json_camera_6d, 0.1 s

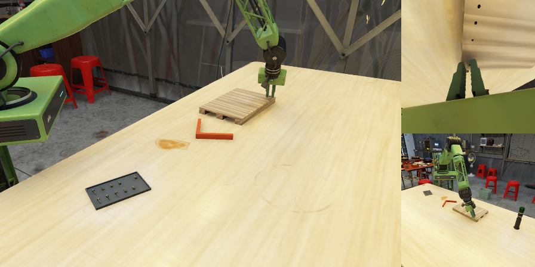R 310 -165 1360, 9 66 75, -96 -14 24, 12. Base. Camera 506, 0 -89 -45
{"arm": {"position": [0.310, -0.165, 1.360], "rotation": [-0.263, 0.741, -0.619, -0.960, -0.139, 0.242], "gripper": 0.012}, "base": [0.000, 0.000, 0.000]}

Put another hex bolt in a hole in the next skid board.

{"arm": {"position": [0.294, -0.178, 1.339], "rotation": [-0.334, 0.718, -0.611, -0.941, -0.211, 0.266], "gripper": 0.012}, "base": [0.000, 0.000, 0.000]}
